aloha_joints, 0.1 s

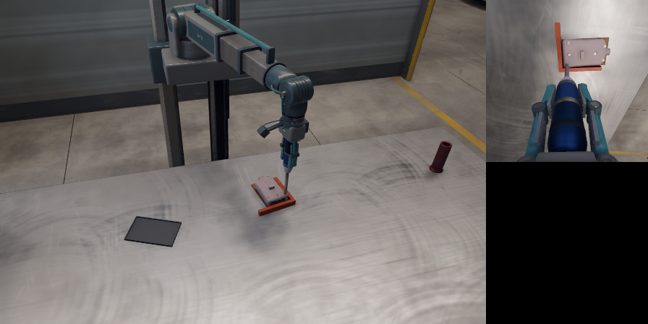R joints -15 91 117 117 -1 -91 -85, 719 173 184, 0 -1 -100, -99 -17 0, 33. Torso joints 670. Base. Camera 1572 -204 888, -76 21 -62, 26 97 1
[-0.259, 1.586, 0.117, 0.117, -0.009, -1.585, -1.484, 0.34, 0.670, 0.000, 0.000, 0.000]

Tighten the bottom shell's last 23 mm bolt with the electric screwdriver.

[-0.256, 1.575, 0.118, 0.118, 0.006, -1.580, -1.487, 0.00, 0.669, 0.000, 0.000, 0.001]
